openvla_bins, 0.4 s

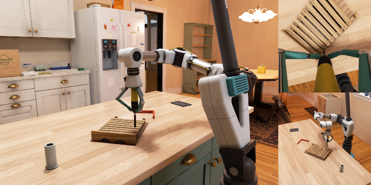R -20 113 1063, 4 98 21, 100 -4 0, 21, tips 0 -17 166, 14 8 165, -14 8 165. Base. Camera 446, -1 -98 -20

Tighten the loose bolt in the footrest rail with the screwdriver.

129 133 127 142 126 136 8 128 128 128 128 128 128 128 128 128 128 128 128
